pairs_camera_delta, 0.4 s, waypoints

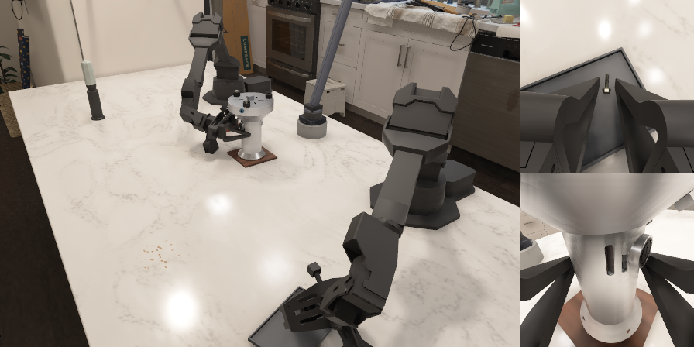R -29 -125 1191, 94 27 -21, -31 48 -82, 60. L 80 229 704, -26 36 90, 92 -20 35, 16. Camera 565, 0 -87 -49

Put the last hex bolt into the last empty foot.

R: position x=+0 y=+0 z=+0 grip=-4 | L: position x=+0 y=+1 z=+1 grip=-12
